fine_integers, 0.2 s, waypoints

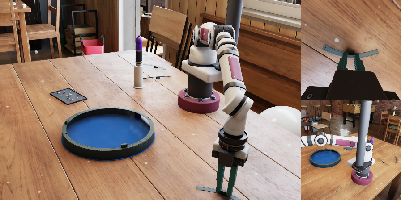R 268 492 16, 1 0 -100, 53 -85 1, 17. Camera 787 1018 585, -44 -80 -41, -88 47 3
26809,49162,1561,30163,8565,89,1703

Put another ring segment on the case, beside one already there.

26809,49161,1760,30157,8627,107,1224
